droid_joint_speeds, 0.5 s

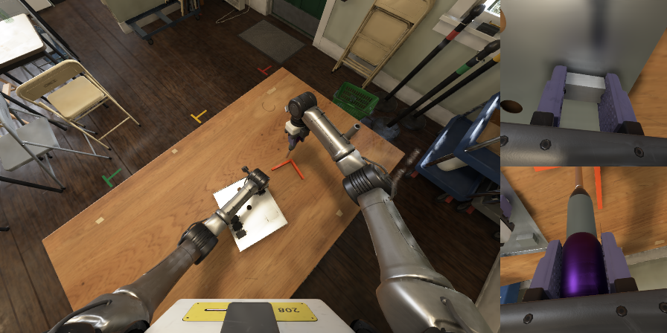R joints 52 20 -51 67 50 -108 5, 587 -200 251, -22 -11 -97, 48 -88 -1, 36. L joints 19 -6 -43 64 8 -82 70, 421 -36 28, 0 0 -100, 48 -88 0, 35. Torso joints 520. Base. Head 0 69. Camera 216 0 883, 36 0 -93, 0 -100 0

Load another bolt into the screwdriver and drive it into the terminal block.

[0.00, 0.00, 0.00, 0.00, 0.00, 0.00, 0.00, 1.00, 0.00, -0.01, 0.00, -0.05, 0.00, 0.05, 0.00, 1.00, 0.000, 0.000, 0.000, 0.000, 0.00, 0.00]
